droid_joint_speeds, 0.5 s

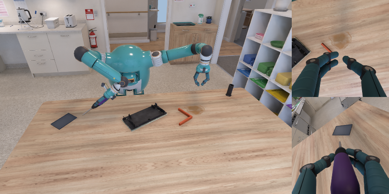R joints 145 46 -119 107 101 -104 -75, 471 -235 916, 2 -77 -64, -87 30 -38, 24, tips 0 -20 144, 12 21 146, -12 22 146. L joints 100 108 -56 96 -73 104 92, 439 481 1001, 0 1 -100, 27 96 1, 10, tips 0 14 146, 12 -12 146, -12 -13 147. Torso joints 367. Base. Camera 1442 -44 1586, -83 12 -55, 14 99 0

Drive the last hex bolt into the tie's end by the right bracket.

[0.15, -0.03, 0.38, 0.24, 0.07, 0.20, -0.16, 0.92, 0.000, 0.000, 0.000, 0.000, 0.000, 0.000, 0.000, 0.000, 0.000, 0.00, 0.00, 0.00, 0.00, 0.00, 0.00, 0.00, 0.93, 0.000, 0.000, 0.000, 0.000, 0.000, 0.000, 0.000, 0.000, 0.000, 0.001, 0.000, 0.000, 0.000]
